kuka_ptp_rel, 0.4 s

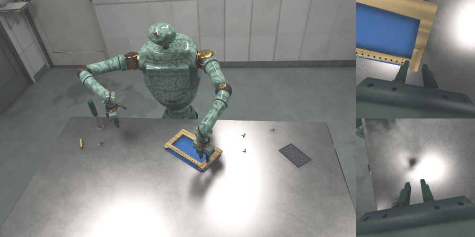R joints 111 65 -108 120 -120 95 -85, 441 -299 110, 0 1 -100, 94 35 0, 26. L joints 98 27 -98 52 -115 95 -37, 656 265 73, 0 0 -100, 55 83 0, 34. Torso joints 239. Base. Camera 1657 405 1282, -72 -18 -66, -15 98 -11

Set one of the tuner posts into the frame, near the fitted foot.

L: PTP_REL {A1 0.70, A2 0.15, A3 -0.10, A4 0.34, A5 0.01, A6 0.71, A7 -0.17}
